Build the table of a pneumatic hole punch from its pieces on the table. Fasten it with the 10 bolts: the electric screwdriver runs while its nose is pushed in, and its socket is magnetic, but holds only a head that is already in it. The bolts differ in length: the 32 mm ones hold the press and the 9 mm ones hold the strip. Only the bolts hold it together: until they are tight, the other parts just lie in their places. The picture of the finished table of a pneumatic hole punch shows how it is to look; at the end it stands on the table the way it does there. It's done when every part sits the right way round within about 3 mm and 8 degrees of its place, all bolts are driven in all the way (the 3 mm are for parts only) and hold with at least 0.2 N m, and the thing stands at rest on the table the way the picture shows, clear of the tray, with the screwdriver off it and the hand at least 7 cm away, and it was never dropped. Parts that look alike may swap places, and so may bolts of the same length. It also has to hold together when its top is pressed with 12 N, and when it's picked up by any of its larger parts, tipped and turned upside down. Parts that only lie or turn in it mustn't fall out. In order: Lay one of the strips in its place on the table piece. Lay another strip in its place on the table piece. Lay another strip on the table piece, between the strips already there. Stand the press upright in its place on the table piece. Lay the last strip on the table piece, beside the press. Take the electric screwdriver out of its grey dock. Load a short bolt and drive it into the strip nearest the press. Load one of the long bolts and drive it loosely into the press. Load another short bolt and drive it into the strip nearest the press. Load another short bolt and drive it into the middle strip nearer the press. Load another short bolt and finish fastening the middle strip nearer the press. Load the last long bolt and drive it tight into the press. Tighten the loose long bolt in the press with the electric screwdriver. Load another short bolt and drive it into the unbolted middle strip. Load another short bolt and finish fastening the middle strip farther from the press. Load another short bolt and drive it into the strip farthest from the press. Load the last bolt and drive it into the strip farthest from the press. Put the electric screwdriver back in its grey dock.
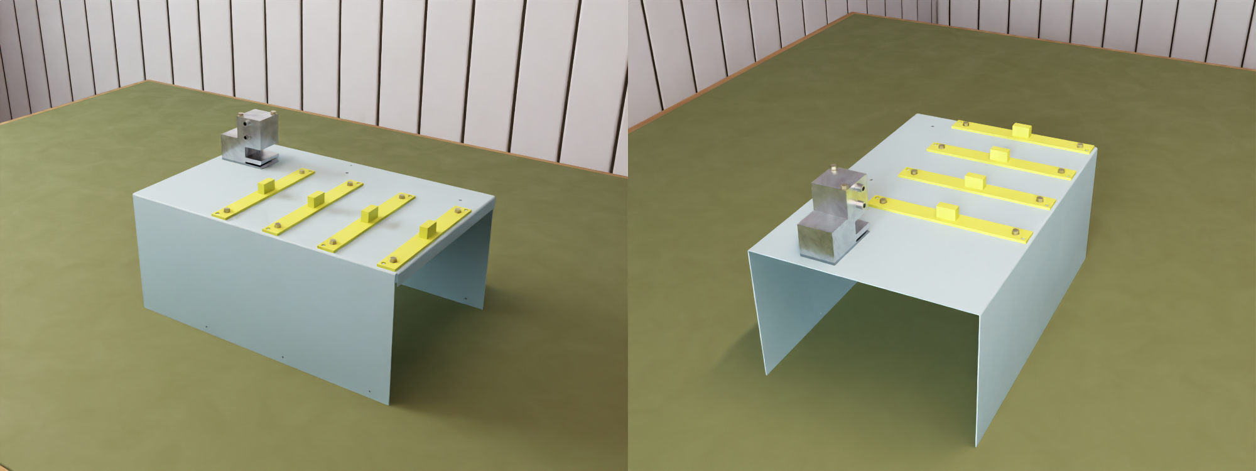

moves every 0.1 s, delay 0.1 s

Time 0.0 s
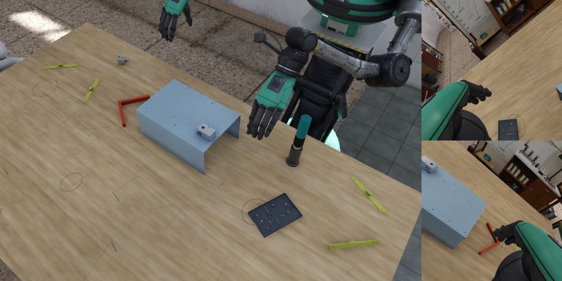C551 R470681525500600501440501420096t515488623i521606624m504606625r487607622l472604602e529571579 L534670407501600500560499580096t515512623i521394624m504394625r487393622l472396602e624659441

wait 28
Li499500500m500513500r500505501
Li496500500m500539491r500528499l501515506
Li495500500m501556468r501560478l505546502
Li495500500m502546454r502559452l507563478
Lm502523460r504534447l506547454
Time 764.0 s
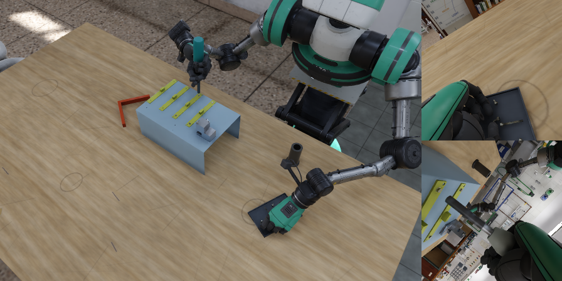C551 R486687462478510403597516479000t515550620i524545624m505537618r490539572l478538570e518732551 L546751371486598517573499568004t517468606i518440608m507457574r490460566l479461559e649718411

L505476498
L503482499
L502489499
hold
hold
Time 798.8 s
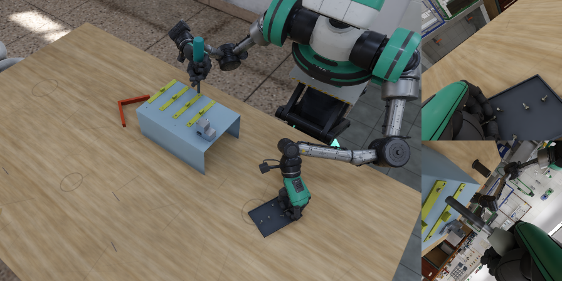C551 R486688462478510403597516479000t515551620i523546624m505537618r490539572l478538570e518732551 L558753378482598490448499586003t517466606i518440607m506456574r490460566l479461560e639717412

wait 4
L501501501
L501503501t500498500i500502500
Lt500496500i500504500
L500502500500499500500
Li501504501
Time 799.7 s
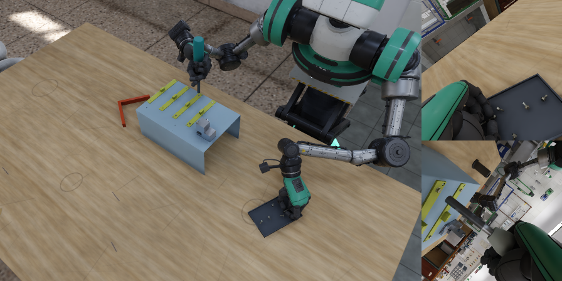C551 R486687462478510403597516479000t515551620i523545624m505537618r490539572l478538570e518732551 L558753378482598490448499586000t518463606i518443607m506456574r490460566l479461560e639718412

Li500504501
L501502500t500499501i500504501
Lt500498501i500504500
Lt501500500i500501500
Lt501498498i501503498m500500498r500499498l500500498
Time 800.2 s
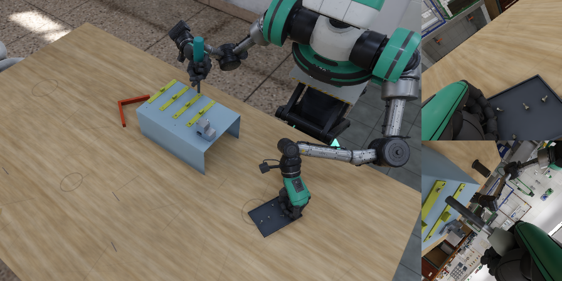C551 R486687462478510403597516479000t515551620i523545624m505537618r490539572l478538570e518732551 L558753378481598489448499585000t518461606i519447608m506456574r490460566l479461560e639718412

Lm500500497r500500497l501500497
Lt500497499m500500497
Lm500500497r500500497l501500497
L500500500m500500497r500500497
L500497500t500499500i500501500m500500497l500500498
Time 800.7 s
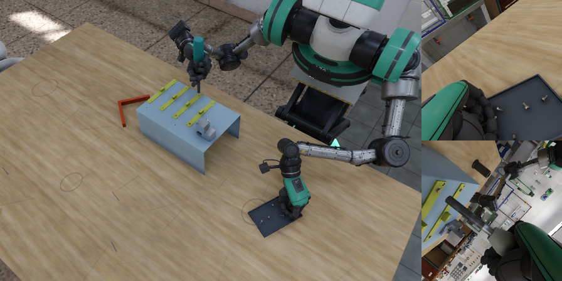C551 R486687462478510403597516479000t515551620i523545624m505537618r490539572l478538570e518732551 L558753378482598489448499585000t518461605i520448607m506456570r490460562l479461556e639718412

L500493499m500500497r500499498l500499498
L501489500i500502499
L501487501
L501488501
L500491500t500498499
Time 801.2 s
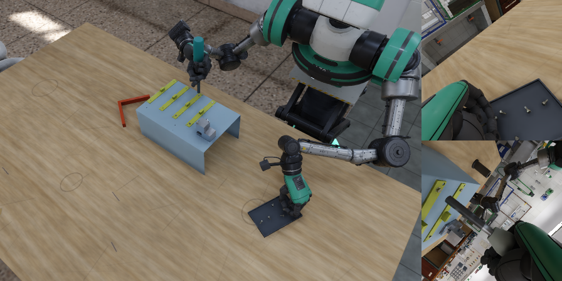C551 R486687462478510403597516479000t515551620i523545624m505537618r490539572l478538570e518732551 L558749378482598489448499585000t518461606i519448607m506456567r490459560l479460554e639717411

hold
L500498500
hold
hold
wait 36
L501499501501501501500
